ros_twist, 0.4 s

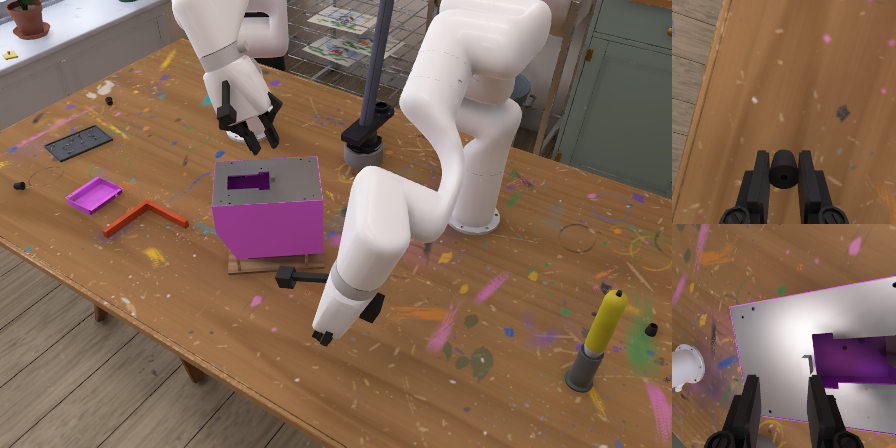R 395 3 284, -1 46 -89, 45 -79 -42, 32. L 604 291 141, 0 -33 -94, -95 -29 10, 19. Camera 1132 648 928, -63 -41 -66, -55 84 1

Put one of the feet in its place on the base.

right_twist: {linear: {x: 0.028, y: -0.065, z: 0.057}, angular: {x: 1.23, y: 0.40, z: -0.37}}
right_gripper: {position: 0.032}
left_twist: {linear: {x: -0.097, y: -0.145, z: 0.129}, angular: {x: -0.78, y: 0.16, z: 0.26}}
left_gripper: {position: 0.000}
